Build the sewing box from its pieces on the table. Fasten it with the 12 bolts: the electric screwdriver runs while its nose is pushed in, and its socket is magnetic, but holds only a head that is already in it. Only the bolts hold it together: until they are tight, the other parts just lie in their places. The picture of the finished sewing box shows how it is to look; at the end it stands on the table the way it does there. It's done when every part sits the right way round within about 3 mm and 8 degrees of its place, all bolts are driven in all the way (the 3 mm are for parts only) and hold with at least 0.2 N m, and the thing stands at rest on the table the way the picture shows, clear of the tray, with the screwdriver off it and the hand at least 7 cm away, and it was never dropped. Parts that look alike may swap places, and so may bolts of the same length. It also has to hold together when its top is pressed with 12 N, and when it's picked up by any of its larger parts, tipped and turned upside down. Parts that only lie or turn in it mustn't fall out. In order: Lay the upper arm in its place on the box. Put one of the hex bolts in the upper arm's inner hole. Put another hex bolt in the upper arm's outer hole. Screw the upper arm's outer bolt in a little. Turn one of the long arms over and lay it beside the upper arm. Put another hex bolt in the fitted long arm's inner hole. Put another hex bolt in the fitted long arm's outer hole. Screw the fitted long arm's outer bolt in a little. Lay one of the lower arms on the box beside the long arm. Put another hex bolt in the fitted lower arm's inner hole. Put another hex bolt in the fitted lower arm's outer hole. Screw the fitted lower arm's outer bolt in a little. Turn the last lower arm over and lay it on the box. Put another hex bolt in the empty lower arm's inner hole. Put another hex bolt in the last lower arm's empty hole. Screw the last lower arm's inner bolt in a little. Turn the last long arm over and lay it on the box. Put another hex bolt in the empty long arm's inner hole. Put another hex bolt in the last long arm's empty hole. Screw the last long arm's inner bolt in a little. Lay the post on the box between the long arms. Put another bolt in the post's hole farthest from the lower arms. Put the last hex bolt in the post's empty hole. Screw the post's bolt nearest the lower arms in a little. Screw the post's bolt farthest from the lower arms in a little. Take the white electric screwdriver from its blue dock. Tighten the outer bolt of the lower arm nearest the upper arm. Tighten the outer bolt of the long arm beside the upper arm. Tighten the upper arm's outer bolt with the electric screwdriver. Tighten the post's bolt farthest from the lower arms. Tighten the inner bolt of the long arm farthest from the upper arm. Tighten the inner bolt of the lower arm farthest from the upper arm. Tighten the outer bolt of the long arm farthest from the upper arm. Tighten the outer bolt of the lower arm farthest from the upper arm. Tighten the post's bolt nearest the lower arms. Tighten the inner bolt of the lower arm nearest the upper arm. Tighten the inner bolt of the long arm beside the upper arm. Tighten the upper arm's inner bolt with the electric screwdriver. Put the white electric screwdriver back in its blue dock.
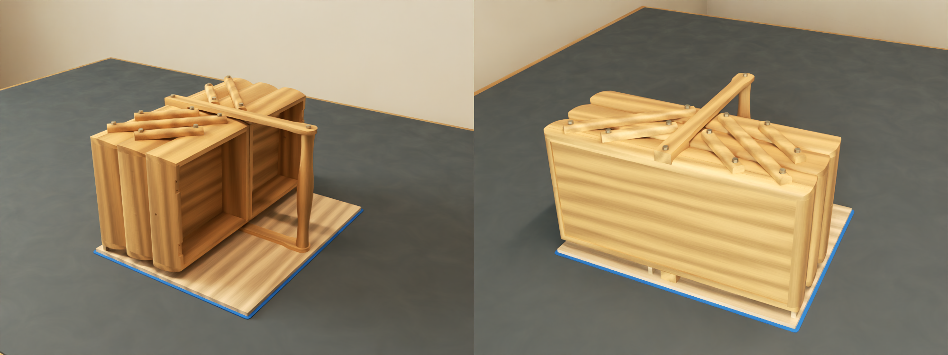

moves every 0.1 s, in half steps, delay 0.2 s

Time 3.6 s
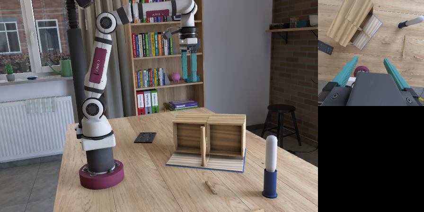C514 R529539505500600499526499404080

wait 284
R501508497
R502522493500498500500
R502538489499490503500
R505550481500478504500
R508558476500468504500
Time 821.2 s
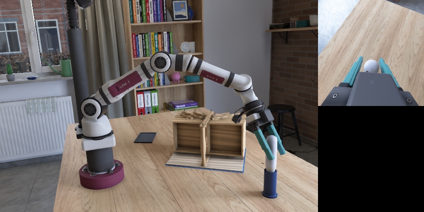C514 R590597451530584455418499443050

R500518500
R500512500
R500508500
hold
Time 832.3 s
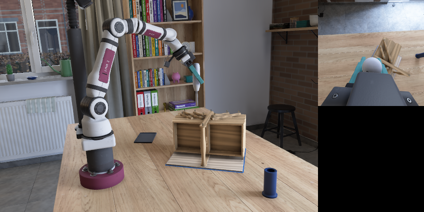C514 R549553569554584504509499400033

R489514500500500500500
R497506499
R499502498
hold
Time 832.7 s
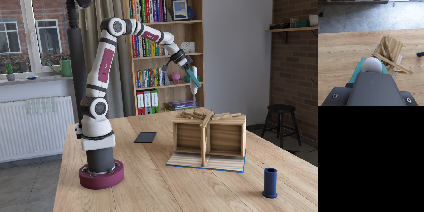C514 R546556569555584504509499400033

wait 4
R501500502
R503502501
R502502499
R499504498
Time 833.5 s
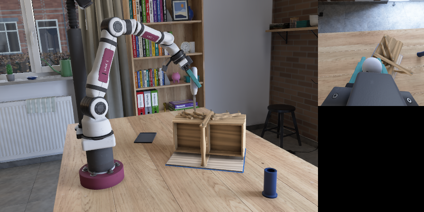C514 R547557569554584504509499400033

R497506499
R500508500
R500506500
R499506498
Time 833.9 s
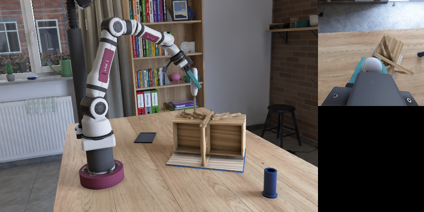C514 R547558569555584504509499400033

R499506498
hold
R500508500
hold
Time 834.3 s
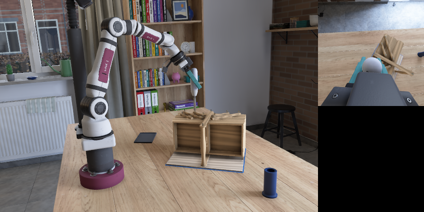C514 R547558568555584504509499400033

R500508500
hold
hold
hold
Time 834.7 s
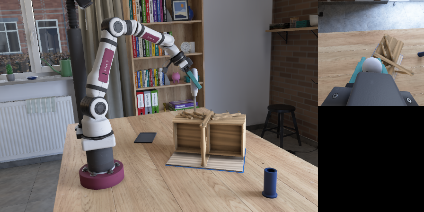C514 R547558569555584504509499400033

hold
hold
hold
hold
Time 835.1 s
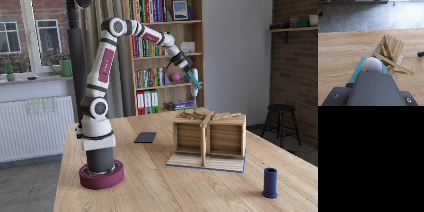C514 R547558569555584504509499400033

hold
R500508500
hold
R498510501
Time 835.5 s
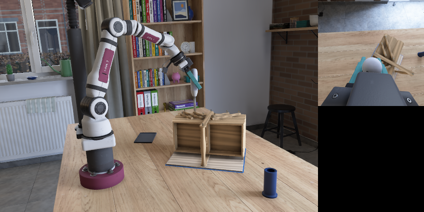C514 R547558569555584504509499400033

hold
hold
R499508498
hold
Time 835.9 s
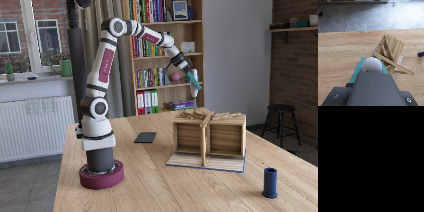C514 R547559569555583504509498400033

R499508498
hold
hold
R499508498
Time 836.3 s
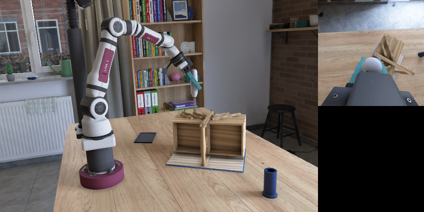C514 R547559569555583504509499400033

hold
R499508498
hold
hold
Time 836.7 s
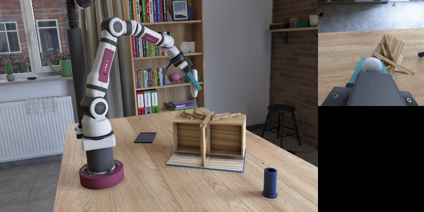C514 R547559568555583504509499400033

hold
hold
R498508501
hold
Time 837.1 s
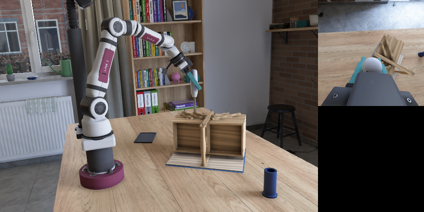C514 R547559568555583504509499400033

hold
R500510500
hold
hold
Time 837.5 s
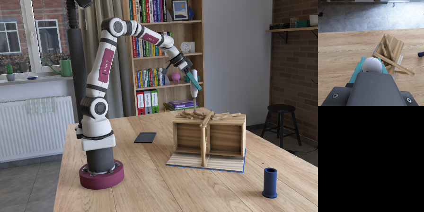C514 R547560569555583504509499400033

R499508498
hold
hold
R499510498
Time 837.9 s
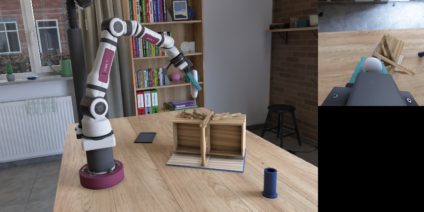C514 R547560568555583504509499400033

hold
hold
R498508501
hold
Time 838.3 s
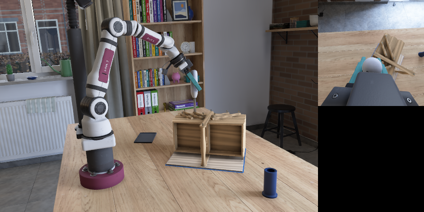C514 R547560568555583504509499400033

hold
R500510500
hold
R499510498
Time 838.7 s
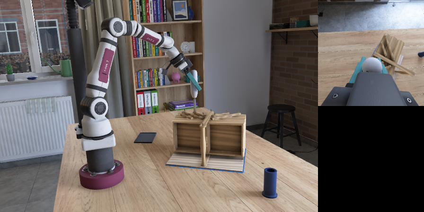C514 R547560568555583504509499400033

hold
hold
hold
hold
hold
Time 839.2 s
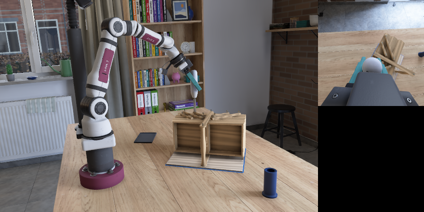C514 R547560568555583504509499400033

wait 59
R500500500
R501490502
R501484502
R498478501
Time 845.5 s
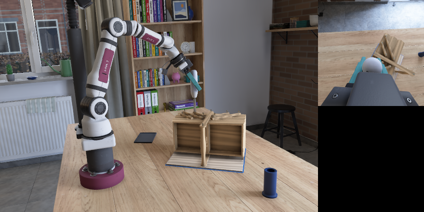C514 R547560568555583504509499400033

R479476506
R455480516
R445490519
R449500518
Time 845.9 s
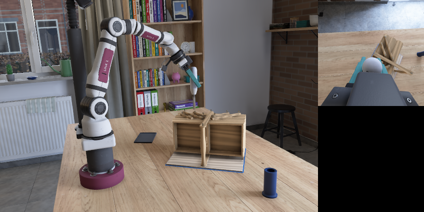C514 R545556569554584504509499400033

R468508511
R489508504
hold
hold
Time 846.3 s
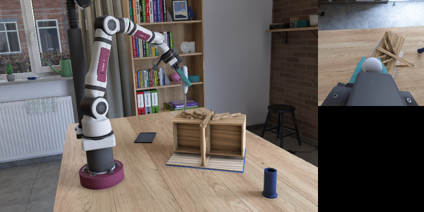C514 R535555572555583504509499400033

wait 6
R500500500
R498502501
R497504499
R498504501
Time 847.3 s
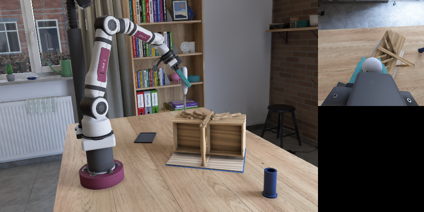C514 R535556573554584504509499400033

R498504501
R498506501
R498510501
R500510500
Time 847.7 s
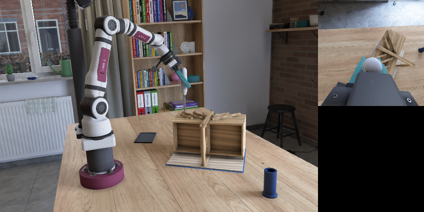C514 R535557573555584504509499400033

hold
R497506499
R497506499
R497508499
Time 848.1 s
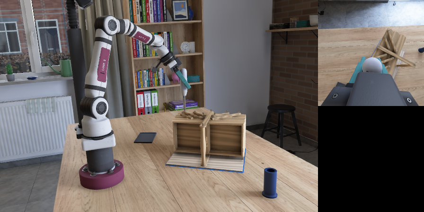C514 R535558573555584504509498400033

hold
R500508500
R500508500
R497508499
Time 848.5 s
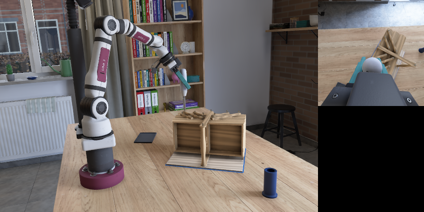C514 R535558573555583504509499400033

R497508499
hold
hold
hold
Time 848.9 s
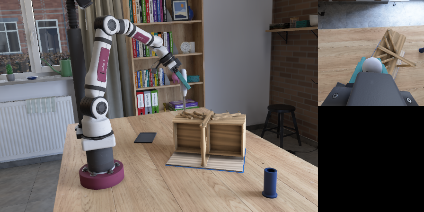C514 R535559573555583504509499400033

hold
hold
hold
R498510501
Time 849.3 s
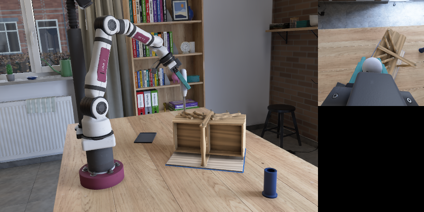C514 R535559573555583504509499400033

R498512501
hold
hold
R500508500
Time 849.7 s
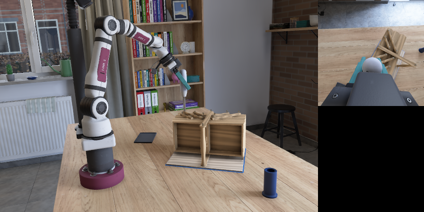C514 R535559573555583504509498400033

hold
hold
R498510501
hold
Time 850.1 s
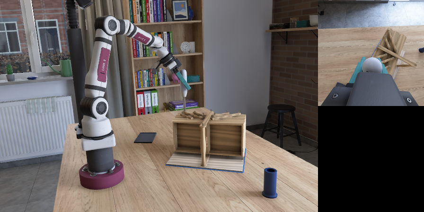C514 R535559573555583504509498400033

R500510500
hold
hold
hold
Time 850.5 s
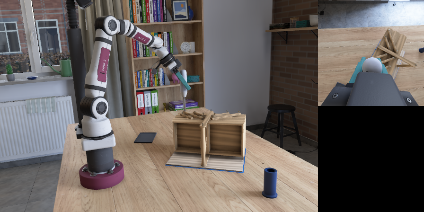C514 R535559573555583504509498400033

R500510500
hold
hold
hold
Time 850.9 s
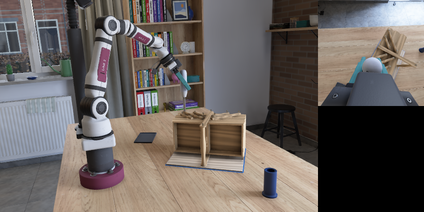C514 R535560573555583504509498400033

hold
R499508498
hold
hold
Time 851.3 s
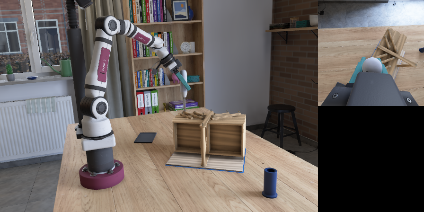C514 R535560573555583504509498400033

R500510500
hold
hold
R497508499
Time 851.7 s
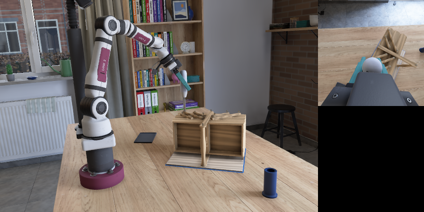C514 R535560573555584504509499400033

hold
R499508498
hold
hold
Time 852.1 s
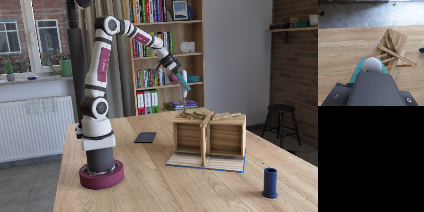C514 R535560573555583504509499400033

R499508498
R499510498
hold
hold
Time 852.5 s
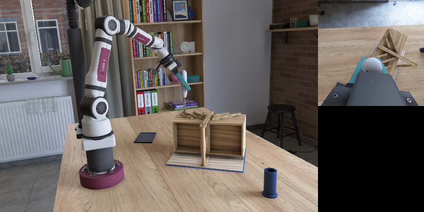C514 R535560572555584504509499400033

R500510500
hold
hold
hold
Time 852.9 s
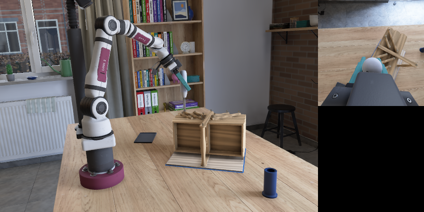C514 R535560572555584504509499400033

hold
hold
hold
hold
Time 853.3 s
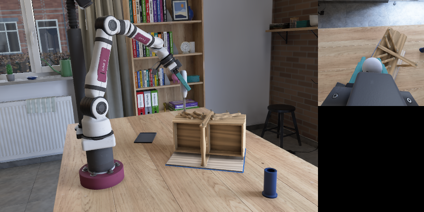C514 R535560573555584504509499400033

hold
hold
hold
hold
